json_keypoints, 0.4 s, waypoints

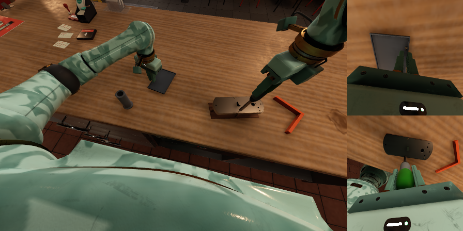R 439 -200 201, -1 0 -100, 60 -80 0, 35. L 547 212 29, 0 0 -100, 33 94 0, 9. Base. Camera 171 13 484, 40 9 -91, 23 -97 0
{"right": {"points": [439.6, -199.8, 320.6, 422.5, -178.3, 200.6, 455.2, -222.3, 200.6]}, "left": {"points": [546.6, 212.2, 149.5, 551.7, 225.7, 29.5, 542.2, 198.2, 29.5]}, "base": [0.0, 0.0, 0.000]}

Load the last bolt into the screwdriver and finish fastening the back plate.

{"right": {"points": [439.0, -199.1, 319.5, 424.9, -181.6, 199.5, 451.7, -217.6, 199.5]}, "left": {"points": [540.4, 216.4, 148.2, 545.7, 230.2, 28.2, 536.0, 202.3, 28.2]}, "base": [0.0, 0.2, 0.000]}
